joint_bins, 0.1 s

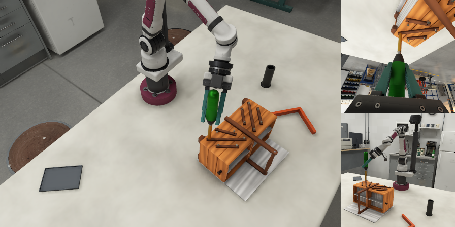R joints 4 10 111 -67 58 79, 397 -176 282, 26 -62 -74, 92 39 0, 32. Camera 645 -603 921, -44 45 -78, 77 64 -6

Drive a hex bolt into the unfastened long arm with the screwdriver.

128 128 128 128 128 128 5
